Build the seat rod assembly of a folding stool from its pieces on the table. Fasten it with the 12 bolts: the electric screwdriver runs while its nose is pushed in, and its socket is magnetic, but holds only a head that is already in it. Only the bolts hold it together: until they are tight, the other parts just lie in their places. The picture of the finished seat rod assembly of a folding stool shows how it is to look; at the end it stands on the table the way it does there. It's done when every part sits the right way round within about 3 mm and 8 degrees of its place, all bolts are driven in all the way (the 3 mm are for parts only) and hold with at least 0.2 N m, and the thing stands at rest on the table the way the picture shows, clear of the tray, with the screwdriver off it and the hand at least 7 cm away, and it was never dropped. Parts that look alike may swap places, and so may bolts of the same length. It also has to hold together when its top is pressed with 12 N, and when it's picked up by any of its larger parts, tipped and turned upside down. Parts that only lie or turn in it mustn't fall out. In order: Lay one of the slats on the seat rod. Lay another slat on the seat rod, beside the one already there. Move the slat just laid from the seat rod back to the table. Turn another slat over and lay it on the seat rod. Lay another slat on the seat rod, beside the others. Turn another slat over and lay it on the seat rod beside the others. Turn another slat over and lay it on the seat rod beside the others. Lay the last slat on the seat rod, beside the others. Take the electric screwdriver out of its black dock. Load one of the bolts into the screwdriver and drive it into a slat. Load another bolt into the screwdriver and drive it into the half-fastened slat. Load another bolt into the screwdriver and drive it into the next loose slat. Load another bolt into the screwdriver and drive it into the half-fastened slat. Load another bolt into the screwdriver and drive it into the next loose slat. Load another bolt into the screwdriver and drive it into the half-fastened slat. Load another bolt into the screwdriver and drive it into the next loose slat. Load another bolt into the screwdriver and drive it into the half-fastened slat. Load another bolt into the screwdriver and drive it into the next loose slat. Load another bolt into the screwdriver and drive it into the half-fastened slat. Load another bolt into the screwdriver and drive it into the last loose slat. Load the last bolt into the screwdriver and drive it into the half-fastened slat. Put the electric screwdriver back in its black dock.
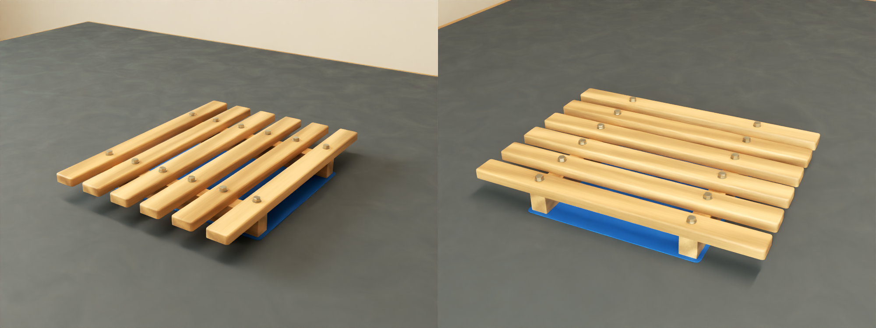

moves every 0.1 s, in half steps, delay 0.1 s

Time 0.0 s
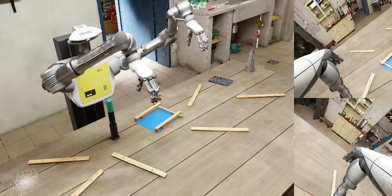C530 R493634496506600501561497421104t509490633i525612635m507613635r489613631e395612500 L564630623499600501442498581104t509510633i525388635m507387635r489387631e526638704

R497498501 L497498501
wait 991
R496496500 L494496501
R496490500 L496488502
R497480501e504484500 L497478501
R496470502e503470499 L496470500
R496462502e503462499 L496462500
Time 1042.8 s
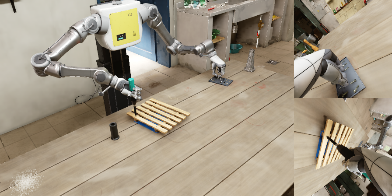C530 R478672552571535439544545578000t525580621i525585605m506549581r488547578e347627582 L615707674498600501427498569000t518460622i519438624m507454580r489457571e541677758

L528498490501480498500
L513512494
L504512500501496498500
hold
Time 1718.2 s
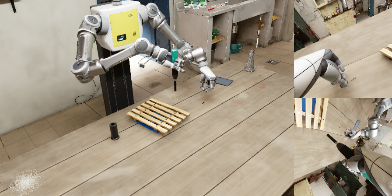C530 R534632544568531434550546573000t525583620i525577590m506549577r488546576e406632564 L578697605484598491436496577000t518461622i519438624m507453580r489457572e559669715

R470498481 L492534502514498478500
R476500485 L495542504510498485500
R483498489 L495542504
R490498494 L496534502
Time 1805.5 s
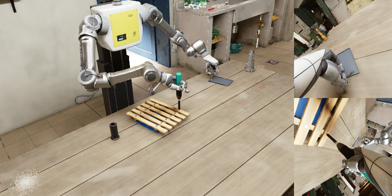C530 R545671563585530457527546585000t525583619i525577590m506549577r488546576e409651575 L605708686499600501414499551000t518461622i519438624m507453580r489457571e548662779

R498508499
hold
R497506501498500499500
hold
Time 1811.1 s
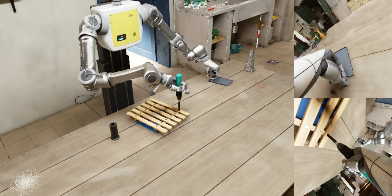C530 R545673563585531458525545586000t525583619i525577590m506549577r488546576e409651574 L606716682498600500413498548000t519456621i520442622m507453572r489456564e547667773

R498492503 Lt500493497m500499497
R498490503 L497496501t500493497r500499498
R498490503 L497492501t500493497r500498499
R496490502 L497486501t500493497m500499499e510492499
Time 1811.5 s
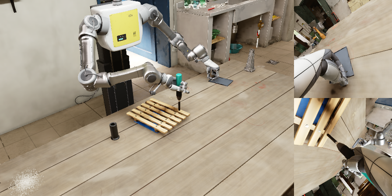C530 R545672563586530459524546585000t525583619i525577590m506549577r488546576e409650574 L606715682498600501413498548000t519456621i520442622m507452568r489454561e547667774

R494494501 L497480501t500493497
R494494501 L497472501t500493497
R497492501 L497464501t500493497
L497470501t500493497
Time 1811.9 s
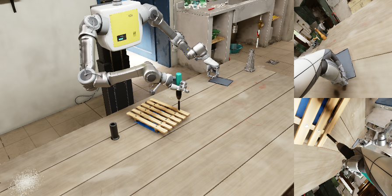C530 R545671563586530459524546585000t525583619i525577590m506549577r488546576e409650574 L606711682498600500413498548000t519456621i520443622m507451568r489453560e548665774

Lt500493497
Lt500493497
Lt500493497
Lt500493497
Lt500493497
Lt500493497
Lt500493497
Lt500493497
Lt500493497
Lt500493497
Lt500493497
Lt500493497
Lt500493497
Lt500493497
Lt500493497
Lt500493497
Lt500493497
Lt500493497
Lt500493497
Lt500493497
Lt500493497
Lt500493497
Lt500493497
Lt500493497
Lt500493497
Lt500493497
Lt500493497
Lt500493497
Lt499493497
Lt499493497
Lt499493497
Lt499493497
Lt499493497
Lt499493497
Lt499493497
Lt499493497
Lt499493497
Lt499493497
Lt499493497
Lt499493497
Lt499493497
Lt499493497
Lt499493497
Lt499493497
Lt499493497
Lt499493497
Lt499493497
Lt499493497
Lt499493497
Lt499493497
Lt499493497
Lt499493497
Lt499493497
Lt499493497
Lt499493497
Lt499493497
Lt499493497
Lt499493497
Lt499493497
Lt499493497
Lt499493497
Lt499493497
Lt499493497
Lt499493497
Lt499493497
Lt499493497
Lt499493497
Lt499493497
Lt499493497
Lt499493497
Lt499493497
Lt499493497
Lt499493497
Lt499493497
Lt499493497
Lt499493497
Lt499493497
Lt499493497
Lt499493497
Lt499493497
Lt499493497
Lt499493497
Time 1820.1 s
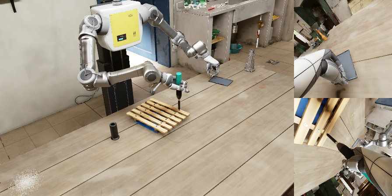C530 R545671563586530459524546585000t525583619i525577590m506549577r488546576e409649574 L606708682498600501413498548000t519456621i520443622m507451568r489453560e550664775

Lt499493497
Lt499493497
Lt499493497
L497496501t499493497
R497494501 L499484502t499493497
R497490501 L500468500501502498500t499493497
R496484502 L493452488502508494500t499493497
R496480502 L483438470503516485500t499493497
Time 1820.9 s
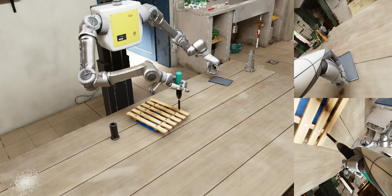C530 R545670563586530459524546585000t525583619i525577590m506549577r488546576e409649573 L606704682499600501413499550000t519456621i520443622m507451568r489453560e551663775

R499476502 L479434458501522479500t498493497
R501472503 L478436453501526477500t498493497
R505468503 L476442452503528476500t498493497e530484479
R509464504 L475444453503526476500t498493497
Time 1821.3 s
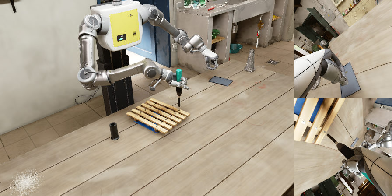C530 R545665563586530459524546585000t525583619i525577590m506549577r488546576e409647572 L603690672515599501424511564000t519456621i520443622m507451568r489453560e555660772

R516464505 L478450453501526477500t498493497
R521464509 L479458451501528477500t498493497
R521464509500502500500 L476464452501528477500t498493497
R521464509 L476468452501526477500t498493497
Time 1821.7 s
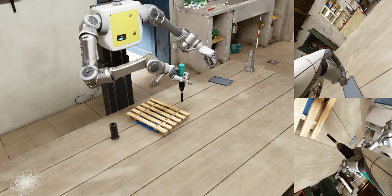C530 R550658564586530459524546585000t525583619i525577590m506549577r488546576e414644571 L599680661533594498441522578000t519456621i520443622m507451568r489453560e561658767

R522464510 L477474454501526477500t498493497
R522466510502502501500 L479480455503528476500t498493497
R522464510e534494503 L482486455502528475500t498493497
R522464510 L482490458501528477500t498493497
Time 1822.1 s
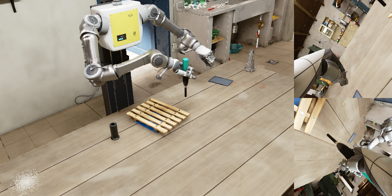C530 R555651566586530458526546585000t525583619i525577590m506549577r488546576e420642571 L596674650549587492463529588000t519456621i520443622m507451568r489453560e564657762

R522466510 L480492456501528477500t498493497e514494483
R521464509500502500500 L479496455501528477500t498493497
R521466509 L480498454501528477500t498493496
R523464508502502501500 L479500455502526478500t498493496
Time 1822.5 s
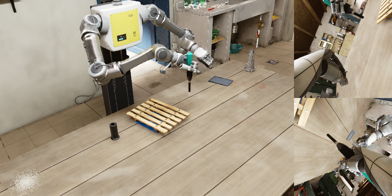C530 R561644568585530457526546585000t525583619i525577590m506549577r488546576e426640571 L592672639561577482487532594000t519456621i520443622m507451568r489453560e567657758

R523464508 L479500455501528477500t498493496
R521464511500502500500 L479500455501528477500t498492497i501506497
R521466511 L478500457502528475500t498492497
R520466510 L479500458502528475500t498492497
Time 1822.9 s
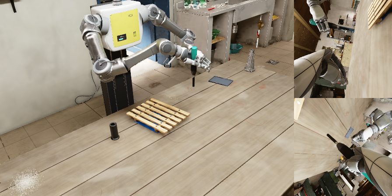C530 R566637569585530456528546584000t525583619i525577590m506549577r488546576e433636571 L588672628570565470512530594000t519456621i520443622m507451568r489453560e568657754

R521468511502502501500 L479500455501528477500t498493496
R525468513 L480500454502528478500t498493496
R527472517 L480500454502528478500t498493496
R528476520 L482498455501528477500t498492497e518488469
